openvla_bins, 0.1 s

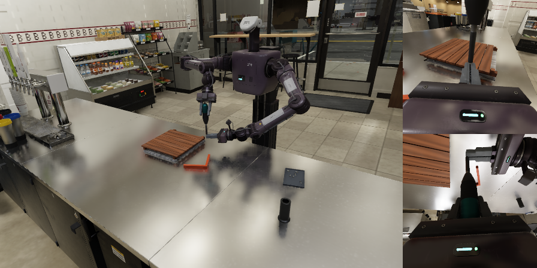R 20 -121 1483, -11 98 -15, 95 7 -29, 36. L 42 14 1556, -94 5 35, 29 -42 86, 1. Base. Camera 751, -6 -91 -42

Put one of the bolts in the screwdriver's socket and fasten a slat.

128 127 128 128 128 128 61 128 128 128 128 128 128 0 128 128 128
